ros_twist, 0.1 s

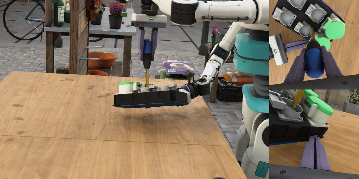R 469 59 808, 85 46 -23, 48 -88 2, 3. L 485 74 1006, 0 8 -100, 90 43 3, 36. Base. Camera 337 1789 1363, 10 -96 -27, -99 -12 6

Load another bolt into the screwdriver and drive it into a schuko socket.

right_twist: {linear: {x: 0.000, y: 0.000, z: 0.000}, angular: {x: 0.00, y: 0.00, z: 0.00}}
right_gripper: {position: 0.000}
left_twist: {linear: {x: 0.000, y: -0.004, z: -0.009}, angular: {x: 0.00, y: 0.00, z: 0.00}}
left_gripper: {position: 0.001}
cmd_vel: {linear: {x: 0.000, y: 0.000}, angular: {z: 0.00}}
